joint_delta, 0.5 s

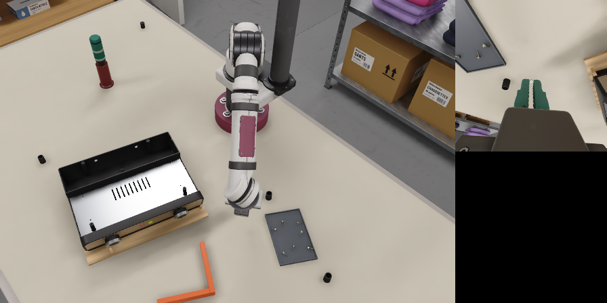R joints -46 53 78 -23 90 -21, 251 282 65, -36 -28 -89, 63 -78 -1, 6. Camera 692 695 970, -44 -48 -76, -75 66 1

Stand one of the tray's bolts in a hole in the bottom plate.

R601372708647276742494
